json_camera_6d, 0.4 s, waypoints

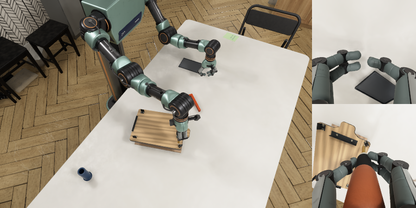R 109 133 949, 7 56 83, 22 80 -56, 18, tips 0 -20 145, 12 15 146, -12 16 146. L 334 -192 1368, 5 55 83, -98 18 -5, 11, tips 0 15 130, 12 -13 131, -12 -13 131. Base. Camera 1088, -5 -56 -83
{"right": {"position": [0.109, 0.133, 0.949], "rotation": [0.974, -0.218, 0.068, 0.219, 0.802, -0.555], "gripper": 0.018, "thumb": [0.000, -0.020, 0.145], "index": [0.012, 0.015, 0.146], "middle": [-0.012, 0.016, 0.146]}, "left": {"position": [0.334, -0.192, 1.368], "rotation": [0.176, 0.815, -0.552, -0.983, 0.176, -0.055], "gripper": 0.011, "thumb": [0.000, 0.015, 0.130], "index": [0.012, -0.013, 0.131], "middle": [-0.012, -0.013, 0.131]}, "base": [0.000, 0.000, 0.000]}

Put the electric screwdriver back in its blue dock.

{"right": {"position": [0.109, 0.131, 0.946], "rotation": [0.788, 0.481, -0.385, -0.613, 0.672, -0.415], "gripper": 0.004, "thumb": [0.000, 0.011, 0.128], "index": [0.012, -0.009, 0.135], "middle": [-0.012, -0.011, 0.132]}, "left": {"position": [0.334, -0.193, 1.368], "rotation": [0.176, 0.814, -0.553, -0.983, 0.175, -0.054], "gripper": 0.010, "thumb": [0.000, 0.014, 0.130], "index": [0.012, -0.013, 0.131], "middle": [-0.012, -0.012, 0.131]}, "base": [0.000, 0.000, 0.001]}
